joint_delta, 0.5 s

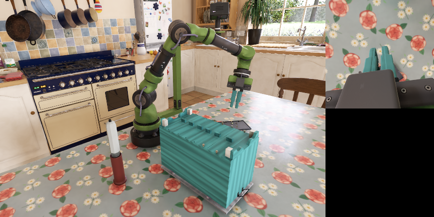R joints -32 27 32 92 -58 100 97, 265 289 173, 8 -35 -93, -84 -52 12, 10. Camera 718 -415 500, -75 53 -39, 59 80 -5

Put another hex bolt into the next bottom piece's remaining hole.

R308657467398378508629500
